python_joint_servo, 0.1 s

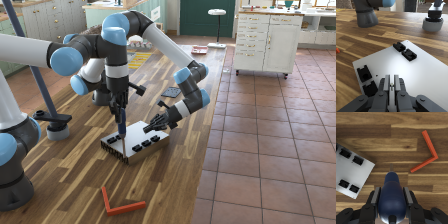R joints 9 -13 111 98 90 9, 424 -226 280, 0 -1 -100, 0 -100 1, 34. L joints 17 39 83 65 49 19, 460 -5 102, -79 -45 -42, -47 88 -7, 6. Camera 802 -1122 781, -20 87 -46, 97 22 0
right.servo_j([0.161, -0.226, 1.943, 1.714, 1.571, 0.159])
right.gripper.move(0.034)
left.servo_j([0.293, 0.684, 1.441, 1.135, 0.855, 0.334])
left.gripper.move(0.006)

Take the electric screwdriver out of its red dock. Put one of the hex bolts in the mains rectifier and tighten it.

right.servo_j([0.158, -0.219, 1.931, 1.696, 1.567, 0.157])
right.gripper.move(0.024)
left.servo_j([0.350, 0.786, 1.308, 1.001, 0.756, 0.331])
left.gripper.move(0.007)
